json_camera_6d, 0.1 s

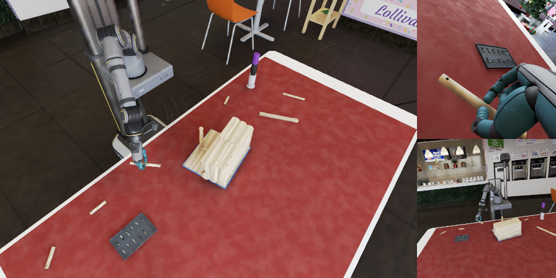R -260 106 1007, 16 62 77, -8 78 -61, 1, tips 14 29 90, 15 49 91, 5 37 53. Base. Camera 946, 1 -61 -79
{"arm": {"position": [-0.260, 0.106, 1.007], "rotation": [0.983, -0.038, -0.178, -0.081, 0.784, -0.615], "gripper": 0.001, "thumb": [0.014, 0.029, 0.090], "index": [0.015, 0.049, 0.091], "middle": [0.005, 0.037, 0.053]}, "base": [0.000, 0.000, 0.000]}

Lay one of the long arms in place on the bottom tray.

{"arm": {"position": [-0.210, 0.064, 0.995], "rotation": [0.985, -0.097, -0.143, -0.011, 0.789, -0.614], "gripper": 0.000, "thumb": [0.015, 0.035, 0.087], "index": [0.016, 0.045, 0.089], "middle": [0.005, 0.037, 0.053]}, "base": [0.000, 0.000, 0.000]}
